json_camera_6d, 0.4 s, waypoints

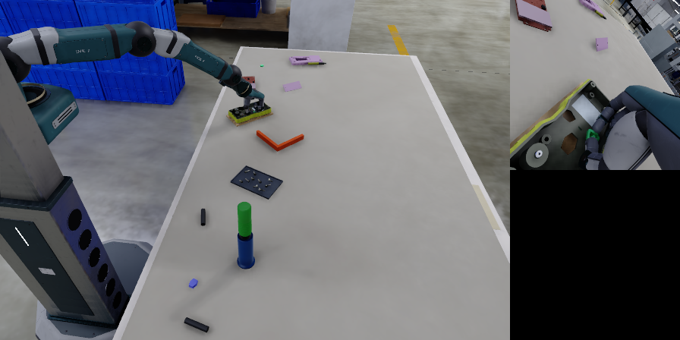R -1 -234 1444, 1 77 63, 81 -37 45, 3, tips 17 33 106, 18 59 108, 6 44 66. Base. Camera 1551, 0 -75 -66
{"arm": {"position": [-0.001, -0.234, 1.444], "rotation": [-0.582, -0.512, 0.632, 0.813, -0.371, 0.448], "gripper": 0.003, "thumb": [0.017, 0.033, 0.106], "index": [0.018, 0.059, 0.108], "middle": [0.006, 0.044, 0.066]}, "base": [0.000, 0.000, 0.000]}

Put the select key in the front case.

{"arm": {"position": [-0.003, -0.232, 1.442], "rotation": [-0.582, -0.511, 0.633, 0.813, -0.371, 0.448], "gripper": 0.001, "thumb": [0.017, 0.034, 0.106], "index": [0.019, 0.055, 0.106], "middle": [0.006, 0.044, 0.067]}, "base": [0.000, 0.000, 0.000]}
